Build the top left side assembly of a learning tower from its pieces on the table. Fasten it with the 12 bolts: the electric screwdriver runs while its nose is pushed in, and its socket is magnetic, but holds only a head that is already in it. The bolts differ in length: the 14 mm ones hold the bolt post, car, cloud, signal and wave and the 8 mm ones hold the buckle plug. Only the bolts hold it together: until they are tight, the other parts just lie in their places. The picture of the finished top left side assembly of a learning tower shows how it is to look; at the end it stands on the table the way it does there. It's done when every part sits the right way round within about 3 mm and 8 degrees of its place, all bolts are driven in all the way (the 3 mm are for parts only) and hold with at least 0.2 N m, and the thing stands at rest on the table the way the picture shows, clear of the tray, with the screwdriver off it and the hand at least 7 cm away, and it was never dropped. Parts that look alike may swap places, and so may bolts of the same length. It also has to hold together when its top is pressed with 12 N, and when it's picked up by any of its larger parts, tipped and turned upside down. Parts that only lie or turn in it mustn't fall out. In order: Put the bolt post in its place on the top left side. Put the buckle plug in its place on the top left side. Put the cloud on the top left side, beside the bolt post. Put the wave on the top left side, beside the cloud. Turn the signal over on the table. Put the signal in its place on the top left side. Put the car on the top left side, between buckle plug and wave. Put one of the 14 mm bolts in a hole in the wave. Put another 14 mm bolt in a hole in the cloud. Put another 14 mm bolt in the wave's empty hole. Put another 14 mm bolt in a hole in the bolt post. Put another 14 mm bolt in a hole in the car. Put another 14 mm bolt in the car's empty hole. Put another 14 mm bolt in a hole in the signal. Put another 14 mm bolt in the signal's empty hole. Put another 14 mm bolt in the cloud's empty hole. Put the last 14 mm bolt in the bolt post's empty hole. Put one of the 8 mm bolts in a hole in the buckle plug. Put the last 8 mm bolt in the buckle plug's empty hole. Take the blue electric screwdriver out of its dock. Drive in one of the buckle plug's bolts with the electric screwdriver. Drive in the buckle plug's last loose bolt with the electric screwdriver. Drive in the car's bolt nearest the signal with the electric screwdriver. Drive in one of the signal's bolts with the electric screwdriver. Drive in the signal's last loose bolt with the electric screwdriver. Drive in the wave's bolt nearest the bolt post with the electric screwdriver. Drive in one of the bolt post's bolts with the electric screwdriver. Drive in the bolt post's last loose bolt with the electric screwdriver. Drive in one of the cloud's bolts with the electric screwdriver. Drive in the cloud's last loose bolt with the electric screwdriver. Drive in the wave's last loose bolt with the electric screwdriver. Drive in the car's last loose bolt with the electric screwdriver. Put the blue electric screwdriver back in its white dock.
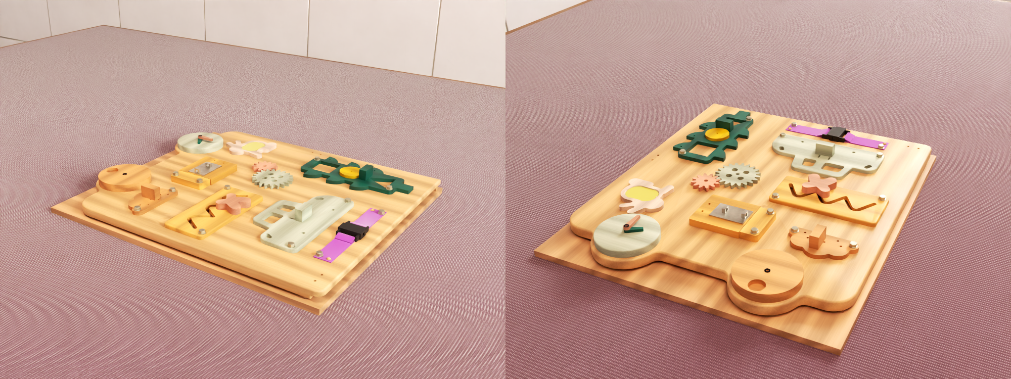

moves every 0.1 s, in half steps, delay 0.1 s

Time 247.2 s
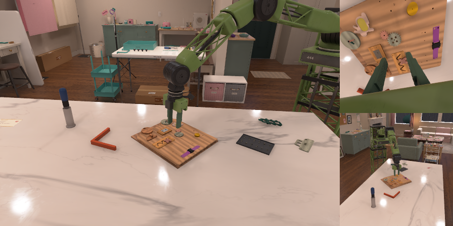C527 R510631474497600498564500423047e602504518

B454544469
R502500499 B451545468
B449545467
B448543467
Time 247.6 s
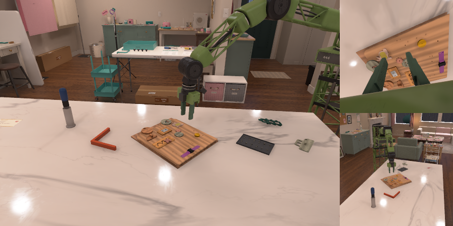C527 R527630496497600498556500417047e624504531

B449540468
B450537469
B453533471
B457529474
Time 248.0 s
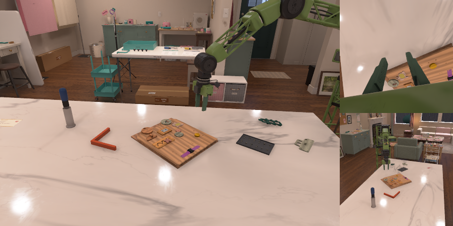C527 R547630519497600498548500412047e646504544

B463524478
B469519482
B477514487
B485509491
